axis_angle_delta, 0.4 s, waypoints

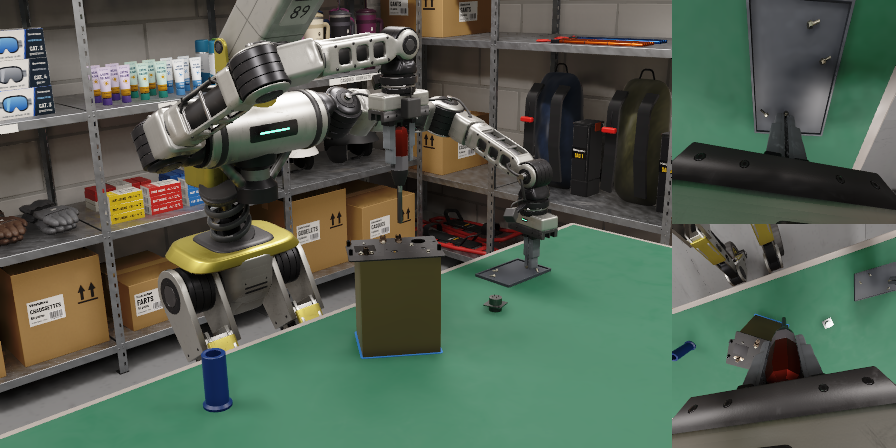R 343 120 1086, 0 -1 -100, 8 100 -1, 33. L 379 506 775, 0 0 -100, -98 21 0, 2. Base. Camera 1397 -947 1420, -73 62 -30, 66 75 -4

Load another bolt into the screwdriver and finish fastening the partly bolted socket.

right position: 0.0 0.0 0.1; gripper: 2.3
left position: 0.1 -0.1 1.2; gripper: 0.0
base: 0.0 0.0 0.0
